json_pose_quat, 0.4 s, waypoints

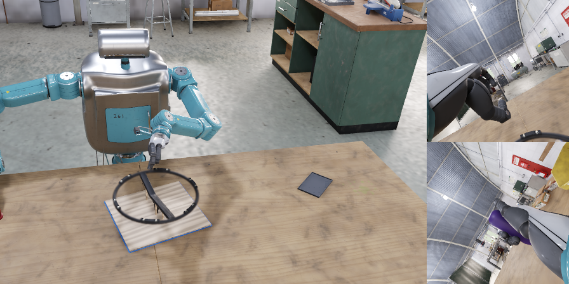R 602 -478 219, 65 64 40, 68 -73 7, 0, tips 67 95 78, 21 31 75, 5 27 63. L 746 22 262, 65 -30 -70, -74 0 -68, 25, tips 17 -19 106, 16 -74 108, 6 -44 74. Base. Camera 1920 -113 1093, -82 24 -52, 25 97 5
{"right": {"position": [0.602, -0.478, 0.219], "rotation": [0.287, -0.498, -0.228, -0.786], "gripper": 0.000, "thumb": [0.067, 0.095, 0.078], "index": [0.021, 0.031, 0.075], "middle": [0.005, 0.027, 0.063]}, "left": {"position": [0.746, 0.022, 0.262], "rotation": [0.156, -0.612, 0.691, -0.352], "gripper": 0.025, "thumb": [0.017, -0.019, 0.106], "index": [0.016, -0.074, 0.108], "middle": [0.006, -0.044, 0.074]}, "base": [0.000, 0.000, 0.000]}

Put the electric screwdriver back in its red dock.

{"right": {"position": [0.602, -0.478, 0.212], "rotation": [0.285, -0.501, -0.228, -0.785], "thumb": [0.064, 0.095, 0.080], "index": [0.022, 0.031, 0.066], "middle": [0.006, 0.033, 0.057]}, "left": {"position": [0.746, 0.022, 0.263], "index": [0.016, -0.074, 0.107]}}
